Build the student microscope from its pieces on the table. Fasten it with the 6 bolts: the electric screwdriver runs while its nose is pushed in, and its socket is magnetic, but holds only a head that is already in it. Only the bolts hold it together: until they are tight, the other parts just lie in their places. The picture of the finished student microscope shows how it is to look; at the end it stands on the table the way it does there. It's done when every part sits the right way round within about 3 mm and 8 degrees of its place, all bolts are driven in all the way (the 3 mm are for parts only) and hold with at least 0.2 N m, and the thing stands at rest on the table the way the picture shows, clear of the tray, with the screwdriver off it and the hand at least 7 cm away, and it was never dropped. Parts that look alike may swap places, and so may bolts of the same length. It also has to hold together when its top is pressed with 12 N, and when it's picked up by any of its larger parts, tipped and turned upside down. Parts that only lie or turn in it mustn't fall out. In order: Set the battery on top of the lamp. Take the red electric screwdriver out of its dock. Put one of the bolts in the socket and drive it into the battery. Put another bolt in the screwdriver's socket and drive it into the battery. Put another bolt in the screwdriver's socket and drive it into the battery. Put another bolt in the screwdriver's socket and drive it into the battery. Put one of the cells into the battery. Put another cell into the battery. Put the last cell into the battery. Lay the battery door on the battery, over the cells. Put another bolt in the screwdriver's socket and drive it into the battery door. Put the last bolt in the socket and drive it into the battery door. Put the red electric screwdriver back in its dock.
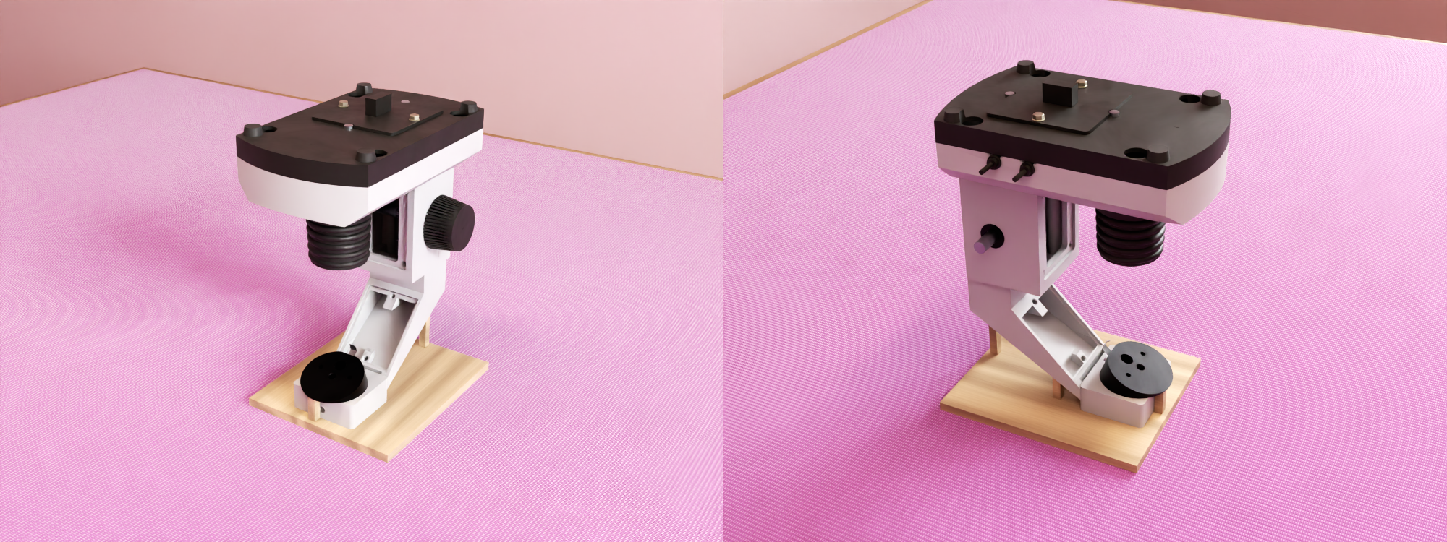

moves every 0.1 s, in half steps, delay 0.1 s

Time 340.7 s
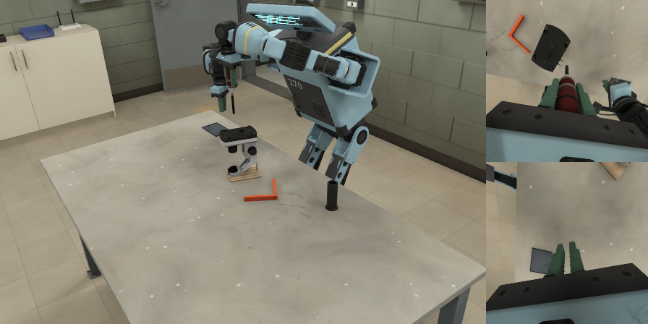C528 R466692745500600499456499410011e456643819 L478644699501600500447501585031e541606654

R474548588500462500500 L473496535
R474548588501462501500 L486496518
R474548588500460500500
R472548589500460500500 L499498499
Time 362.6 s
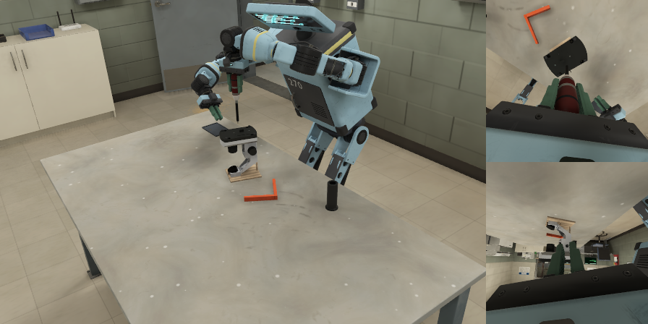C528 R461701743539563433573524564012e472661850 L485647680499600501417499556031e550608641

R469550595530480537500 L515526468500550500500
R469548595531478534500 L507526483499536499500
R466546594532478533500e512474522 L502516496499520499500
R466548597534476532500 L500506500500508500500
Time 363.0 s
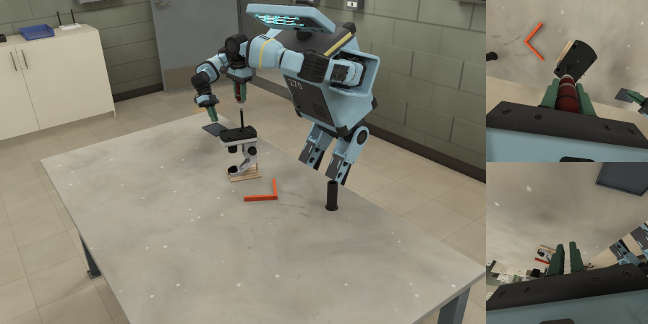C528 R455712763527584454555526580012e475656856 L489652673500600500444500583031e555612635

R468544596534474532500
R471544596534474529500
R471544590534476526500
R474546582530478522500
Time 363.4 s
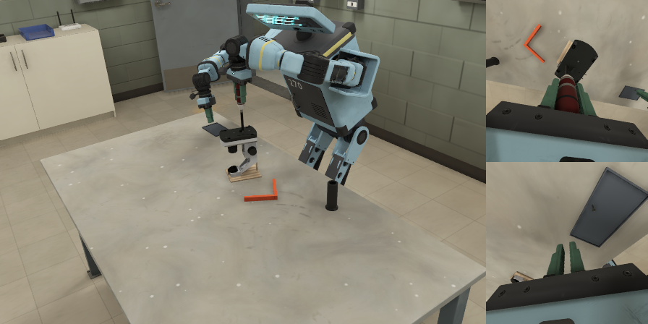C528 R447722784512597480533515593012e478652860 L489653673500600500447500585031e555613635

R480546561523484517500
R486546539516490512500
R493538519511494506500
R498528507
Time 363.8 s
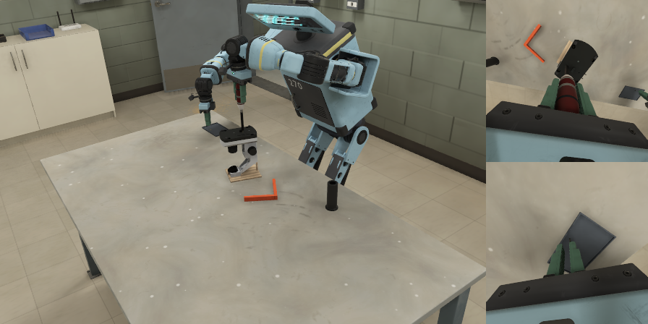C528 R443732797501600498520502598012e480652862 L489653673500600500447500585031e555613635

R500518503
R500508500
hold
hold
